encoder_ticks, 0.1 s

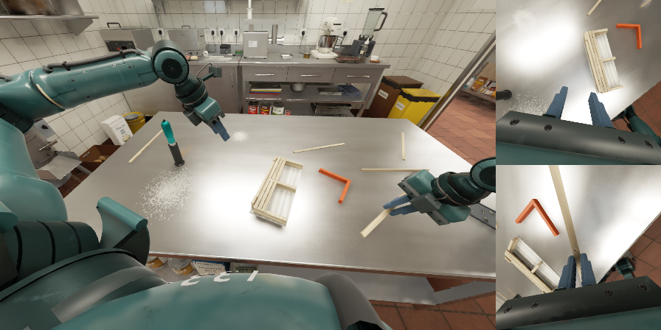R joints 78 53 -81 98 88 -72 -105, 511 -205 143, 17 29 -94, -48 -81 -34, 10. L joints 120 75 -106 118 95 -74 19, 449 297 282, 39 -18 -91, -42 -91 0, 40. Torso joints 362. Base. Head 26 42. Camera 104 37 536, 66 33 -67, 44 -90 0
2933,2649,1132,3167,3050,1232,850,10,3417,2899,842,3392,3131,1202,2265,40,362,0,0,2048,2348,2527

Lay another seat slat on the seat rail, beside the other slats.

2934,2648,1132,3168,3050,1232,851,0,3417,2899,842,3392,3131,1203,2264,40,362,0,0,2051,2347,2527
